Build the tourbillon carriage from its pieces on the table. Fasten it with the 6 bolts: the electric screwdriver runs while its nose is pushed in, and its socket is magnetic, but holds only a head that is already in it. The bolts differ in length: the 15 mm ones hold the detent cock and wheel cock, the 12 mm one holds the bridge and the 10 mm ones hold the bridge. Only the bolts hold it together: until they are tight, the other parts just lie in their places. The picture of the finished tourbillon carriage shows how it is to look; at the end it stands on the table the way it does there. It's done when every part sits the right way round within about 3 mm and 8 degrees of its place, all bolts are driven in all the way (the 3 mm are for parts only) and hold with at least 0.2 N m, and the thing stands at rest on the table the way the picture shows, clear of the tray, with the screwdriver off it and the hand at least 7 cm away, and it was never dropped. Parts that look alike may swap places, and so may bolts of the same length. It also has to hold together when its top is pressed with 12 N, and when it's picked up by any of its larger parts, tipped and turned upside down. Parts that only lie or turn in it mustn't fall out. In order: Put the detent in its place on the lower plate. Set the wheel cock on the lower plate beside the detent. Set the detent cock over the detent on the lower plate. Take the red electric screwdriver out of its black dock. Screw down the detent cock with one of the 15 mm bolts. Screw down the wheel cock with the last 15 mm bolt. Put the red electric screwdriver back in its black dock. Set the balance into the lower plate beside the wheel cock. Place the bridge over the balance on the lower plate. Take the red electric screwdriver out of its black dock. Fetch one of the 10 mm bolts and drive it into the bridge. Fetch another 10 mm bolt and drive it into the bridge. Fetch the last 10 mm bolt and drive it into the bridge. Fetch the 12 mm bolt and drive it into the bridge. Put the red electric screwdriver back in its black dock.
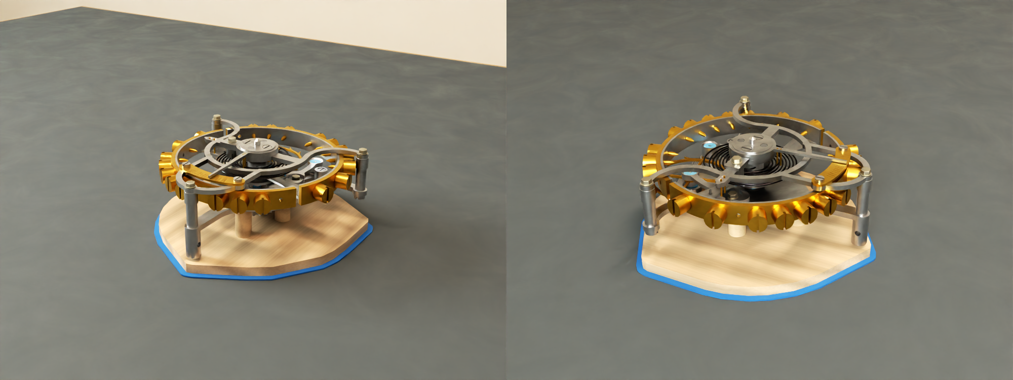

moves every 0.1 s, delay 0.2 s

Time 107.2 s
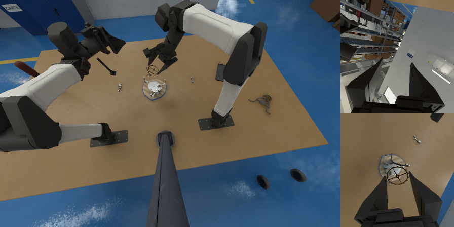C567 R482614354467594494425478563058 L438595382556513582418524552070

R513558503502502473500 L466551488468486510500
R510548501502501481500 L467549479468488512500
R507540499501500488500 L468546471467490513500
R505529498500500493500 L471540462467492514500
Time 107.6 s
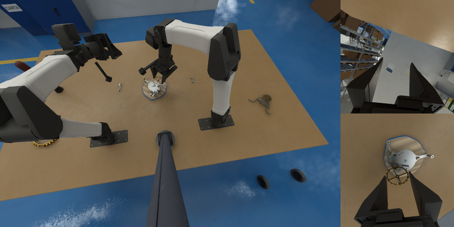C567 R486634355500600497424502566058 L427613379538550578408528526070

R502519499 L473535455467494513500
R501511499 L475528449467497513500
L476522446467499513500
L480514448469501512500
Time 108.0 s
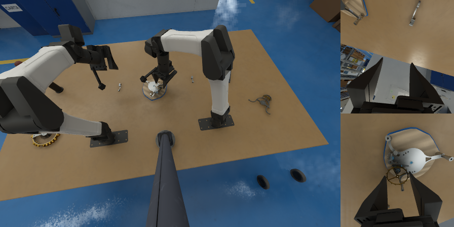C567 R487641355505600497425505565058 L417626365521581554402520509070

L483508453473502511500
L486503462479501508500
L488500472485501506500
L494499484
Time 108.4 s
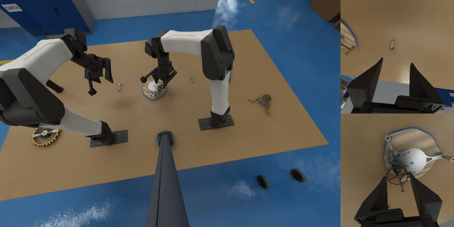C567 R487641355505600497425506565058 L411630348510597523401509505070

hold
hold
hold
hold
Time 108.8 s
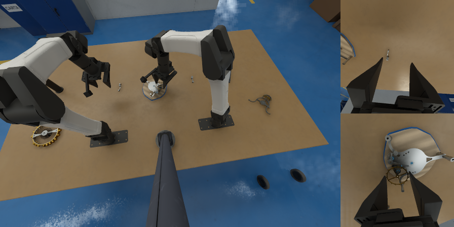C567 R487641355505600497425506565058 L410630344508598517400507506070

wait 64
R499503500
R499504500499501500500
R498504500499501501500
R497504499
R497505499
R498505500
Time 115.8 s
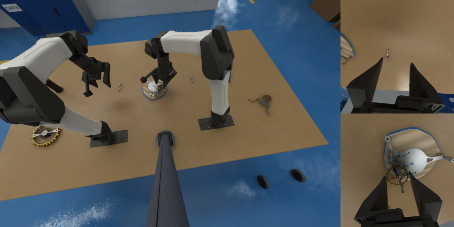C567 R487642355504600497425506566058 L410630344508598517400507506070

R499505500
R499506499
R499507498
R499508499
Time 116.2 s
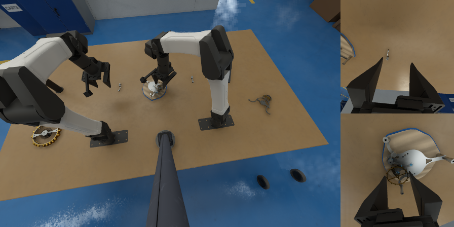C567 R487643355504600497425505566058 L410630344508598517400507506070

R499508498
R499507498
R500507499
R501509500499500499500
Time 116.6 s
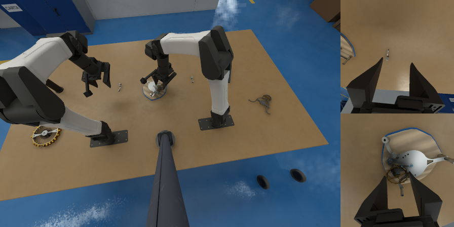C567 R486644355504600497425505566058 L410630344508598517400507506070

R501510499
hold
hold
hold
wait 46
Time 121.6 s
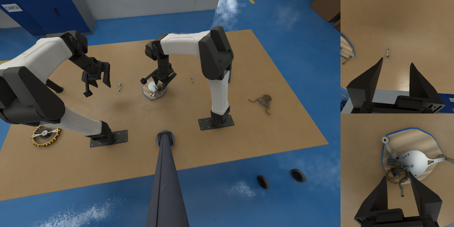C567 R487645355504600497425505566058 L410630344508598517400507506070

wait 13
R501509500501500498500
R502508501504500496500
R502507502506500494500
R502507502506500495500
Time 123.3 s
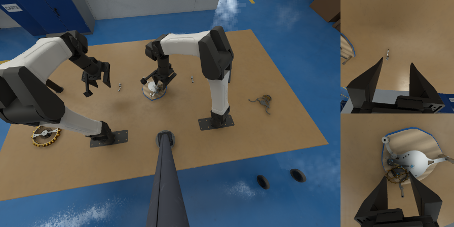C567 R487645355505600498425505566058 L410630344508598517400507506070

R502507502
hold
hold
hold
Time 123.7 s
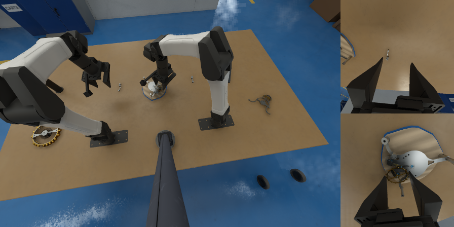C567 R487645355508600502425504566058 L410630344508598517400507506070

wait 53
R502507502502501497500
R502508502503501495500
R503509502505500494500
hold
hold
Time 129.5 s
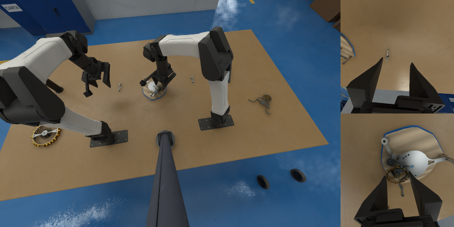C567 R487645355509599504425504566058 L410630344508598517400507506070

R502509501
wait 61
R502506501501500498500
R501501501500500500514
R500500501
R499499500
R499497501501500500500
R499493502
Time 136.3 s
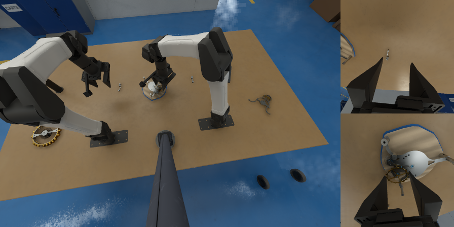C567 R487645355511599506425504566058 L410630344508598517400507506070

R498490500 L498500500
R497487498
R497489494
R495491491501500501460
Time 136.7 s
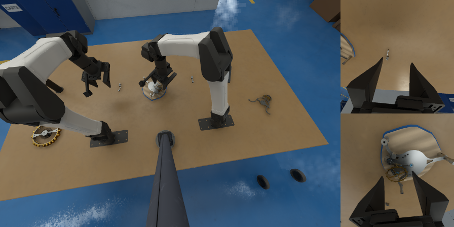C567 R486643355511599506425504566072 L410630344508598517400507506070

R494495490501500501460
R495498490501500500460
R497503492500500500460
R498506494500500500475
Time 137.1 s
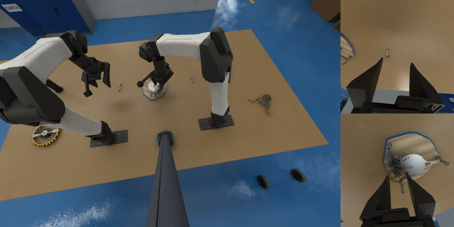C567 R485641352510599507425503566025 L410630344508598517400507506070

R499506497
R499505498
R500507499500500499500
R503511499500500497500
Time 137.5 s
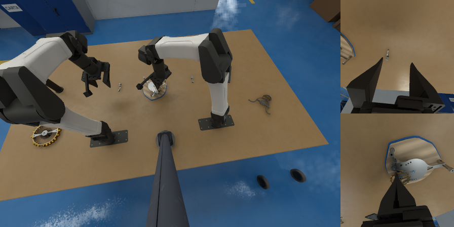C567 R484643351510599507425503566000 L410630344508598517400507506070

R506515498499501496500
R508521498498501494500
R511526496497500492500
R513531494497500490500
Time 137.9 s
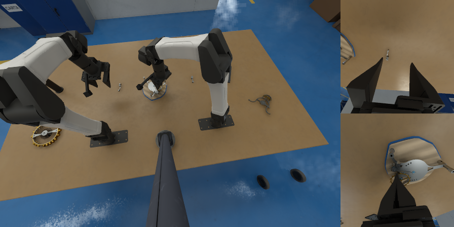C567 R484644351511599507425503566000 L410630344508598517400507506070

R515535494497500489500
R517537494496500488500
R518537494
hold
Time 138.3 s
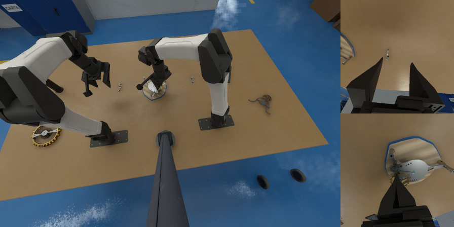C567 R484644351511599508425503566000 L410630344508598517400507506070

R514531494497500490500
R511523495497500493500
R507515497498500495500
R503507497499500498500
R501501498500500499500
R500496498500500500500
R499490498
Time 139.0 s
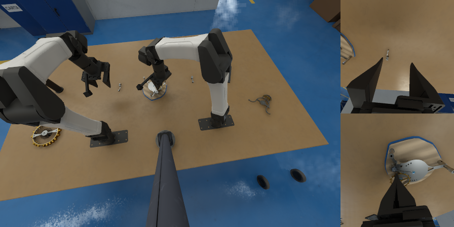C567 R484644351510599507425503566000 L410630344508598517400507506070

R499484498500500500540
R499479500501500500540
R499477500501500501540
R499478500501500501536
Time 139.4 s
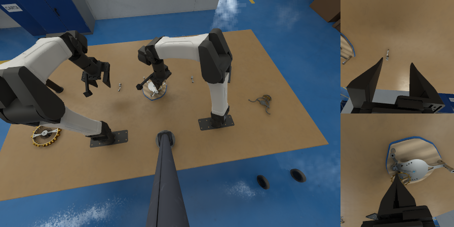C567 R484641350511599507425504566013 L410630344508598517400507506070

R499483500
R499488500
hold
hold
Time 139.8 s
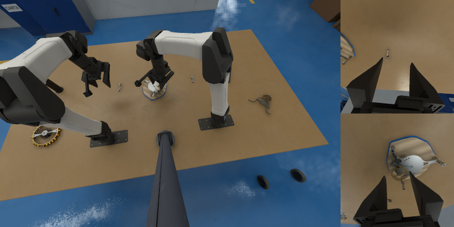C567 R484635351511599507425504566060 L410630344508598517400507506070

hold
hold
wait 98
L499501500500500501460
R501495501500498501500 L501505501503500501460
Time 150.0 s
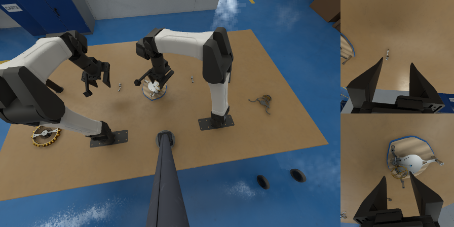C567 R484635350511599507425503566060 L410630344508598517400507506070

R505493502500495501500 L504511503507500500460
R513491504499488502500 L510521506514502500477
R523489507498481502500 L516530508521503499500
R535490509498474502500 L519536510524503499500
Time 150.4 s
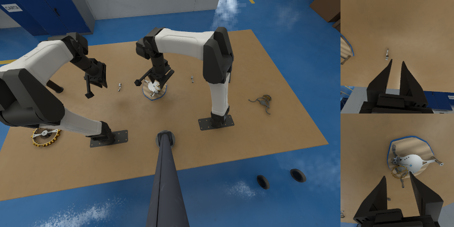C567 R486633351509599507421503561060 L411633345508597524400506507021

R541491510498468503500 L518537511523503499500
R546493512498464503500 L514533512518502499500
R547494513499462503500 L510527510511502499500
R549495513500461503500 L506519508506501499500
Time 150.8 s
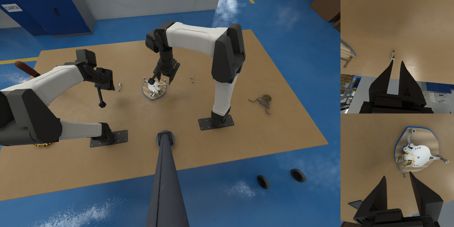C567 R499631355504600507405502530060 L417646349510587548401505512021

R550496511501461503500 L504513507
R551497511503462503500
R550499510504462503500
R547500509504465502500 L501504498
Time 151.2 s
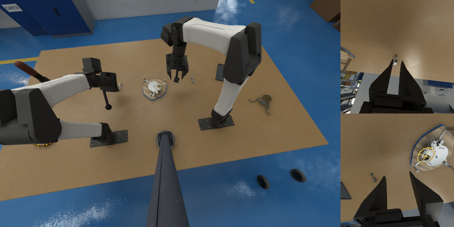C567 R516629359498600508401499485060 L418650352511584553401504513021

R542501508504468501500
R532500507504475501500
R522500505503482501500
R513500503502490501500
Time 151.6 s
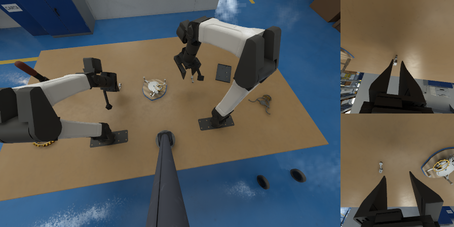C567 R530630362492599511414499449060 L418650352511584553401504513021

hold
R502500500500498500500
hold
hold
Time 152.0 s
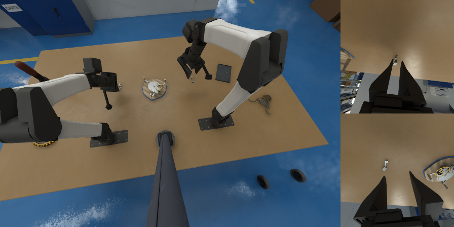C567 R533630363491599512419500441060 L418650352511584553401504513021

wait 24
L501505499499500500500
L501507501
L502509502499500501500
L503511502
L503511502
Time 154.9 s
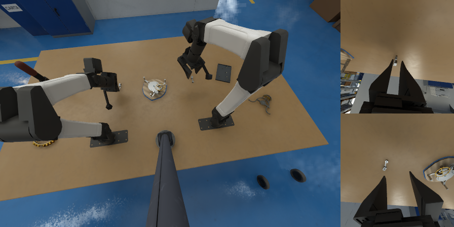C567 R533630363491599512419500441060 L418651353510584553401504513021

L502510503499500500500
L501508504
L500506503
hold
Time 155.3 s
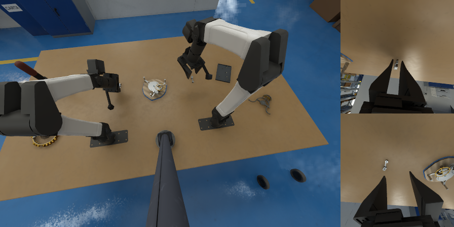C567 R533630363491599512419500441060 L419655354510585552401504514021

L501504502500499500480
hold
hold
hold
